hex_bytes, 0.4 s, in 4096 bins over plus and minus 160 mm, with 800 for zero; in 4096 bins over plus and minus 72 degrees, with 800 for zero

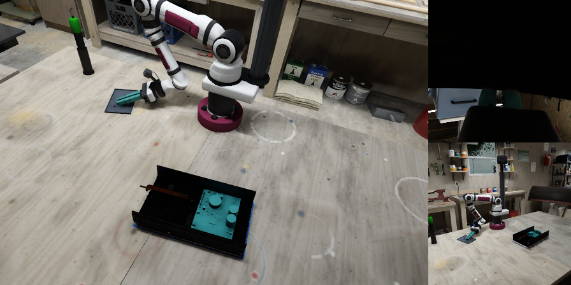R -306 656 825, -93 34 -14, 15 0 -99, 6. Camera 1432, 6 72 69, 100 -8 0

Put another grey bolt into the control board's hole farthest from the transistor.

7648897C57AF7EB80EFF7
